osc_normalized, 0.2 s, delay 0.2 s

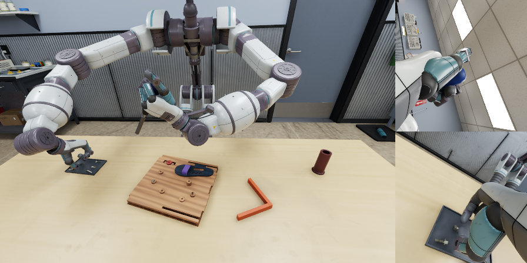R 655 -471 15, -7 1 -100, -99 15 7, 1, tips 24 42 133, 27 74 136, 9 54 93. L 705 -84 426, -46 -51 72, -87 43 -25, 0, tips 86 -117 98, 31 -43 89, 7 -42 75. Base. Camera 1233 127 550, -85 -9 -52, -8 100 -3

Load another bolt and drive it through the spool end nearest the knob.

[-0.001, 0.000, -0.023, 0.000, 0.000, 0.000, 0.98, 0.000, 0.000, 0.000, 0.000, 0.000, 0.000, 0.000, 0.000, 0.000, 0.000, 0.000, 0.000, 0.000, 0.000, 0.000, 1.00, 0.000, 0.000, 0.000, 0.000, 0.000, 0.000, 0.000, 0.000, 0.000, 0.000, 0.000, 0.000]
